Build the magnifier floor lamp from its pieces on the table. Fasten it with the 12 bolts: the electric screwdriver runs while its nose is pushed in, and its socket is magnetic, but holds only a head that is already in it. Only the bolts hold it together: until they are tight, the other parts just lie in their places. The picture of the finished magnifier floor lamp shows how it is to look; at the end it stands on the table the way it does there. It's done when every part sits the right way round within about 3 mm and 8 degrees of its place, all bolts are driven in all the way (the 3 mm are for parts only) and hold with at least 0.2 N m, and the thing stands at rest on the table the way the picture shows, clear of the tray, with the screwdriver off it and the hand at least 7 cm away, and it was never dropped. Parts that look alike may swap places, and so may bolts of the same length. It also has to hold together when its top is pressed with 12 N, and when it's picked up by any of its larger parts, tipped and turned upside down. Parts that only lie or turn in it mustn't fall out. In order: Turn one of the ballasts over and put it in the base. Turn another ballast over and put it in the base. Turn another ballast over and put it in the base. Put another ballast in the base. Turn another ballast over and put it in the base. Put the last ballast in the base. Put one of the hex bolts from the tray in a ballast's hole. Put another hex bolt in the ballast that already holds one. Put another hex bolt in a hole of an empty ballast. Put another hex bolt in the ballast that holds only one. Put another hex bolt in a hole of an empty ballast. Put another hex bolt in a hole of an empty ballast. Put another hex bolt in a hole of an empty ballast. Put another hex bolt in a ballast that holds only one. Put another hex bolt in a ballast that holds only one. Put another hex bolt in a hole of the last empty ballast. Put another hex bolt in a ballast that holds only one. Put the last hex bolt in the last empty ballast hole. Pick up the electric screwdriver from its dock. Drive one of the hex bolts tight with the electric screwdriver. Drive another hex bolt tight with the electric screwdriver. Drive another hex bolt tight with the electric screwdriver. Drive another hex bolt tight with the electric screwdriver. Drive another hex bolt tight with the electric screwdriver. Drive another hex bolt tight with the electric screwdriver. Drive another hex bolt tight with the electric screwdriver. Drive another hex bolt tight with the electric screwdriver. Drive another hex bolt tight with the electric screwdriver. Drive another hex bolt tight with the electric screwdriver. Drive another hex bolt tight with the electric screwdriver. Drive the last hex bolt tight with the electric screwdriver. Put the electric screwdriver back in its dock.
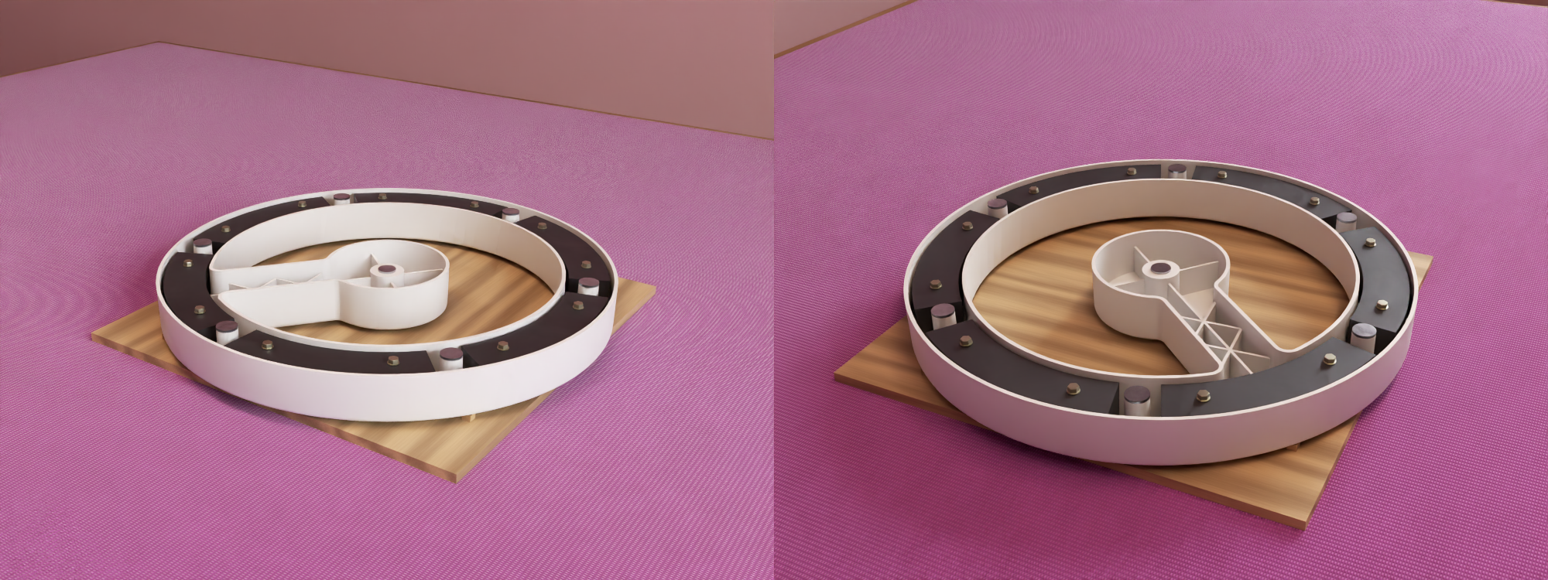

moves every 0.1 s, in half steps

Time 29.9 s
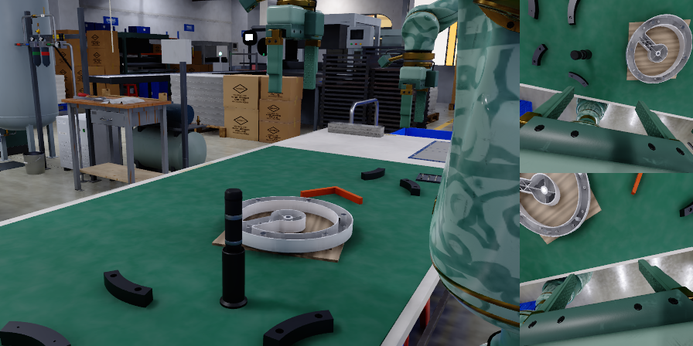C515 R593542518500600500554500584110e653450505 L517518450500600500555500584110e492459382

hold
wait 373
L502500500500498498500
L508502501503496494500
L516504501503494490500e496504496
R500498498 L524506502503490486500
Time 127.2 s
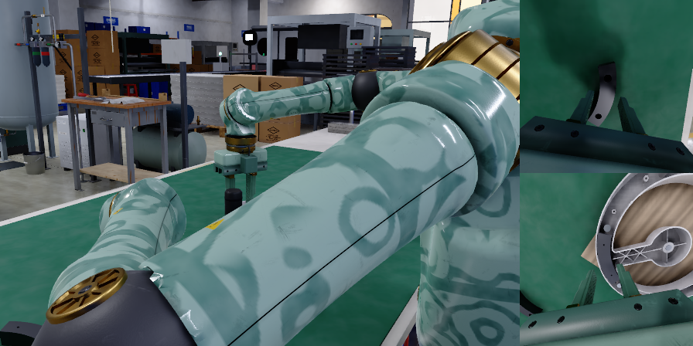C515 R493587497500600500584500554037e564522510 L472603371500600500415500447044e488541301

L502512500500500502503
L502506500
L500500500500500500495
hold
L500498500502500500460
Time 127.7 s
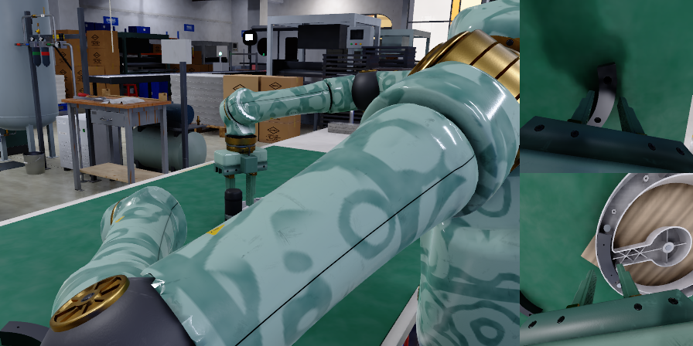C515 R493587497500600500584500554037e564522510 L472605371499600499415499447042e488542301

L502498500502498500460
L500498498500498500490
L500498498500500500490
L500498498500500500490
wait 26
L502496498
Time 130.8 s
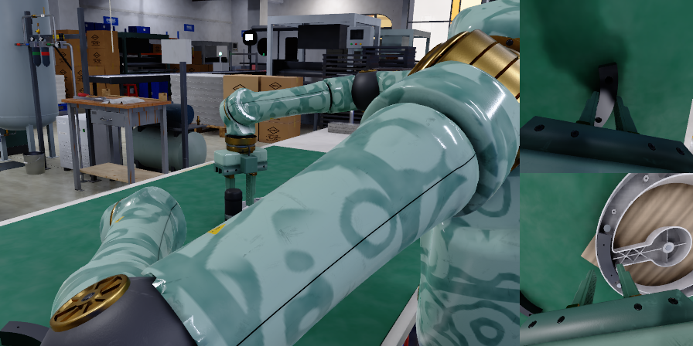C515 R493587497500600500584500554037e564522510 L472605371500600500416500446027e488542301

R502494496496498502500 L502486500
R507486491491498505505 L502470502
R512480483487496509500 L505448507502500498500
R516474477483494513503 L511432513506498497500
R519466470476492516500 L521430530517496489500
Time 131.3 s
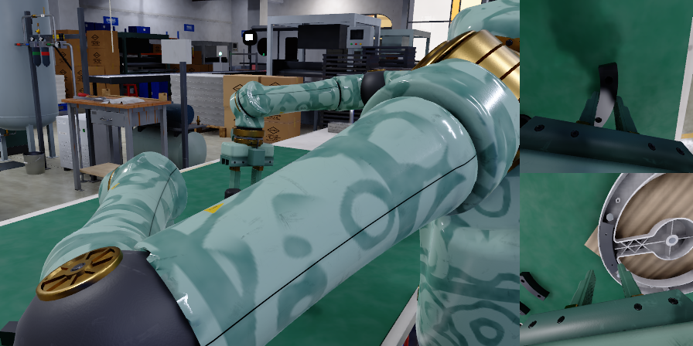C515 R495583494494599490582511556040e570522513 L473595372501600502416502445027e487538300

R519458466474492520500 L532436547526492482500
R519456464472492522500 L535440553528490478500
R522456462472490520503 L535440555530490479500
R521454464472490520500 L537442560530490479500
R521452464472492522500 L537444560530492477500
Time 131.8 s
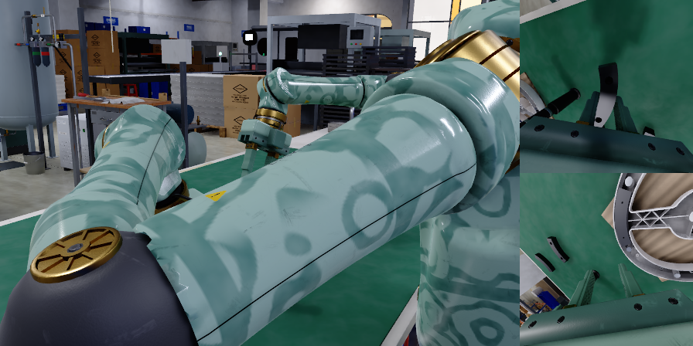C515 R501570483475589462571543556043e584524520 L483578389520593532426535443027e486536301

R523454462472492524500 L537442560530492477500
R522454462474492524503 L535444557528492476500e499516512
R522452462474492522500 L535444555528492474500
R522452462474492524500 L537442556528492474500
R521452464474494524500 L537440556528492474500
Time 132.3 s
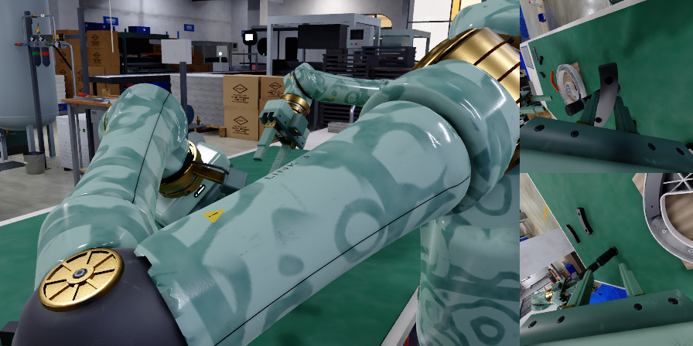C515 R507557472461570440554570546046e597528523 L492563404537574556442565452027e485539304

R521452466474494524503 L537442556528492474500
R521452466474494524500 L536442551528494474500
R521452466476494526500 L536442549526494474500
R521450464476494526500 L536442551527494472500
R523450466476496526503 L533442553527496472500
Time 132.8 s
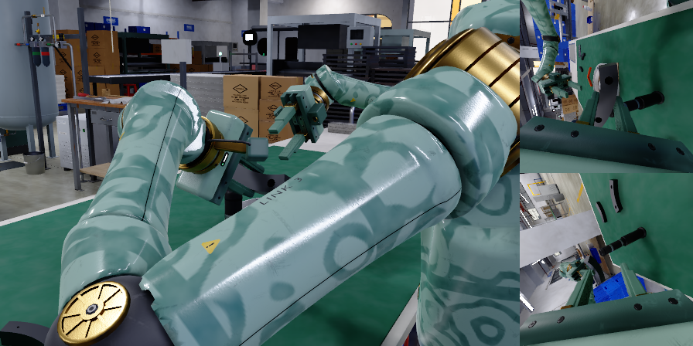C515 R513543463451543424533590529052e608533524 L502548419548547574464588468027e484547310

R525450466474496526500 L533438555529496470500
R525450466474496526500 L533436553529496472500
R525450468476496526500 L532438551527498472500
R523454472478498526503 L532440549525498472500
R520460476480498522500 L528446545524498474500
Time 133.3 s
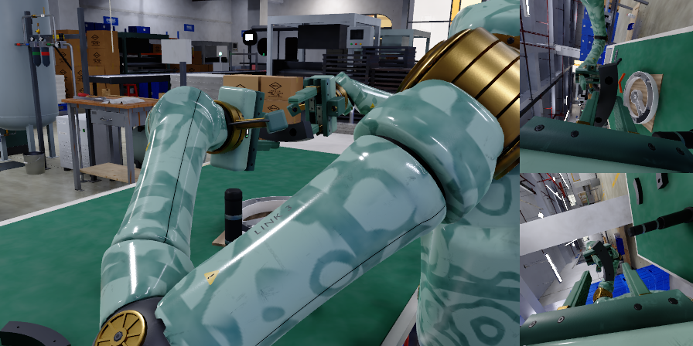C515 R520530455446512417509599509055e616539522 L511532434554514583489599490027e485558323

R516466477482498518500 L525454536522498480500
R512476483487500513500 L516466524513500485500
R507486489491500509500e503526490 L511478513509500491500
R505494494
L502494500502500498500
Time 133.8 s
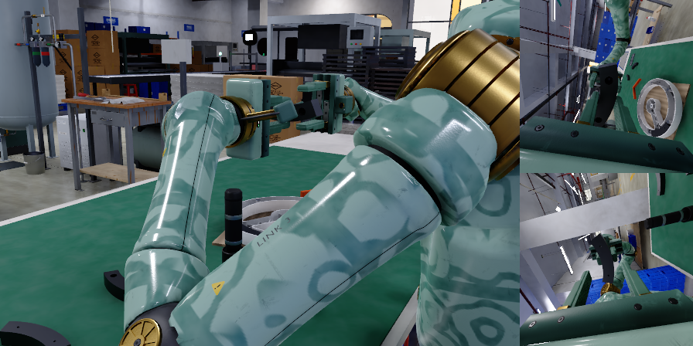C515 R522526452445500416500600500055e618545519 L513526439554501584499600500027e487564331

L502496498
hold
hold
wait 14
R500498496500500500497
R497498490500500500507
